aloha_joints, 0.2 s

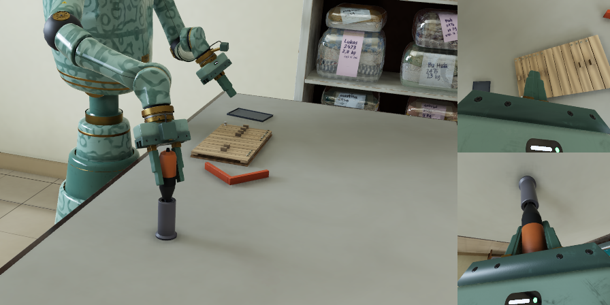R joints 36 63 -36 58 71 -64 55, 486 -674 142, 33 -33 -88, 70 71 0, 37. L joints 27 10 -60 110 27 -117 -113, 434 31 158, 64 5 -76, -37 -85 -37, 0. Torso joints 399. Base. Camera 891 -1795 643, -23 91 -34, 96 26 6
[0.472, 0.179, -1.048, 1.926, 0.478, -2.042, -1.966, 0.00, 0.635, 1.094, -0.621, 1.020, 1.237, -1.121, 0.963, 0.34, 0.399, 0.000, 0.000, 0.000]

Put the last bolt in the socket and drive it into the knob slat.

[0.471, 0.180, -1.048, 1.927, 0.477, -2.042, -1.965, 0.01, 0.631, 1.089, -0.621, 1.014, 1.233, -1.113, 0.961, 0.00, 0.399, 0.000, 0.000, 0.000]
